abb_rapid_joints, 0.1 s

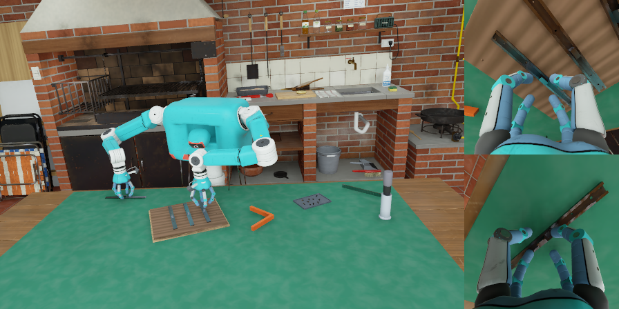R joints 26 67 -39 123 65 -89 35, 344 -343 780, 0 0 -100, 95 30 0, 44, tips 0 -29 123, 28 0 123, 0 29 123, -28 0 123. L joints 68 46 -74 117 -106 85 35, 371 145 819, 0 0 -100, 65 -76 0, 39, tips 0 26 123, 27 0 123, 0 -26 123, -27 0 123. Torso joints 405. Base. Camera 1595 907 1543, -85 -42 -33, -42 91 -7
T_ROB_R: MoveAbsJ [25.5,67.3,-38.5,122.9,65.4,-88.7,34.5], vmax, fine, tool0;
T_ROB_R: g_MoveTo 44.2;
T_ROB_R: Set_thumb [0.0,-28.9,123.0];
T_ROB_R: Set_index [28.5,0.0,123.1];
T_ROB_R: Set_middle [0.0,28.7,123.0];
T_ROB_R: Set_ring [-28.2,0.0,123.0];
T_ROB_L: MoveAbsJ [68.0,45.8,-74.3,117.2,-106.1,85.1,35.1], vmax, fine, tool0;
T_ROB_L: g_MoveTo 39.1;
T_ROB_L: Set_thumb [0.0,26.2,123.1];
T_ROB_L: Set_index [26.8,0.0,123.4];
T_ROB_L: Set_middle [0.0,-26.3,123.0];
T_ROB_L: Set_ring [-26.6,0.0,122.8];
Set_torso [405.0];
Set_base [0.0,0.0,0.0];

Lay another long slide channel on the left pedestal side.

T_ROB_R: MoveAbsJ [25.5,67.3,-38.5,123.1,65.5,-88.8,34.6], vmax, fine, tool0;
T_ROB_R: g_MoveTo 44.1;
T_ROB_R: Set_thumb [0.0,-28.8,122.6];
T_ROB_R: Set_index [28.9,0.0,123.2];
T_ROB_R: Set_middle [0.0,29.0,123.1];
T_ROB_R: Set_ring [-28.3,0.0,123.1];
T_ROB_L: MoveAbsJ [71.3,49.1,-78.1,119.3,-103.9,81.5,35.5], vmax, fine, tool0;
T_ROB_L: g_MoveTo 54.1;
T_ROB_L: Set_thumb [0.0,35.2,123.1];
T_ROB_L: Set_index [35.3,0.0,123.4];
T_ROB_L: Set_middle [0.0,-35.3,123.0];
T_ROB_L: Set_ring [-35.1,0.0,122.8];
Set_base [-0.1,0.0,0.0];
